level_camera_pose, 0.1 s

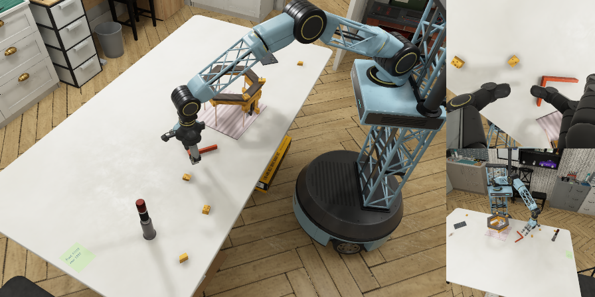R -130 1027 926, -2 100 5, -42 -6 91, 36, tips 0 -31 158, 30 124 157, 0 28 160, -30 123 159. Base. Camera 1154, 0 73 68, 100 0 0
R467757482498600505458494591036t500500500i500500500m500500500r500500500 B500500500

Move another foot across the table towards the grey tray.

R466758480496600503435495575036i500500501m500499500r500502498
